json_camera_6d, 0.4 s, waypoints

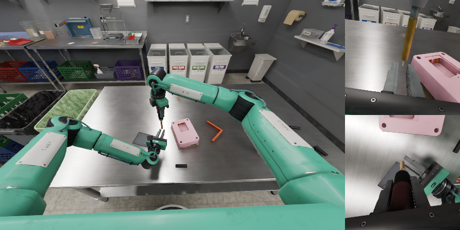R -66 -9 650, 0 70 71, 53 61 -59, 30. L -68 104 751, 22 -58 78, 97 16 -15, 14. Base. Camera 712, 0 -70 -72
{"right": {"position": [-0.066, -0.009, 0.650], "rotation": [0.849, -0.374, 0.373, 0.528, 0.607, -0.594], "gripper": 0.030}, "left": {"position": [-0.068, 0.104, 0.751], "rotation": [0.035, -0.797, -0.603, 0.975, 0.160, -0.155], "gripper": 0.014}, "base": [0.000, 0.000, 0.000]}

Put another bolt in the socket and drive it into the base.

{"right": {"position": [-0.029, -0.052, 0.673], "rotation": [0.849, -0.375, 0.373, 0.528, 0.607, -0.594], "gripper": 0.010}, "left": {"position": [-0.055, 0.103, 0.747], "rotation": [0.057, -0.816, -0.576, 0.966, 0.190, -0.173], "gripper": 0.014}, "base": [0.000, 0.000, 0.000]}
